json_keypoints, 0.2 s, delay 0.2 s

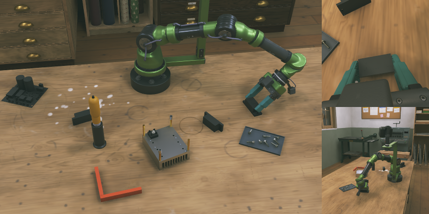R 219 384 28, 15 -69 -71, -98 -21 0, 64. Camera 1372 -139 1070, -74 10 -66, 13 99 0
{"arm": {"points": [201.3, 466.9, 113.0, 260.3, 392.7, 28.2, 177.8, 374.9, 28.4]}}

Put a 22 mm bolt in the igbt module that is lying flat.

{"arm": {"points": [200.5, 468.8, 114.5, 264.6, 395.6, 29.8, 172.2, 375.7, 29.8]}}
